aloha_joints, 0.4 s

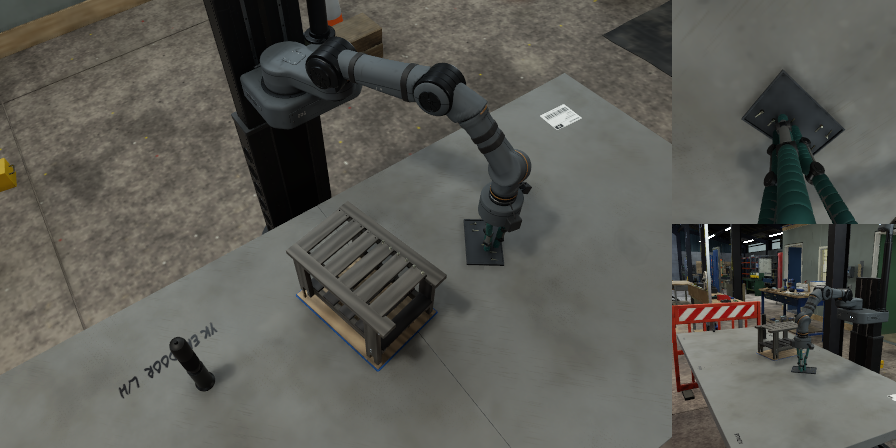R joints -22 -1 75 62 -13 51 52, 637 245 17, 0 0 -100, -67 -74 0, 17. Torso joints 801. Base. Camera 1176 -459 1242, -54 26 -80, 53 84 -8
[-0.389, -0.015, 1.311, 1.078, -0.231, 0.882, 0.905, 0.13, 0.801, 0.000, 0.000, 0.000]

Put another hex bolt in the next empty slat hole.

[-0.390, -0.014, 1.316, 1.079, -0.229, 0.871, 0.910, 0.07, 0.801, 0.000, 0.000, 0.000]
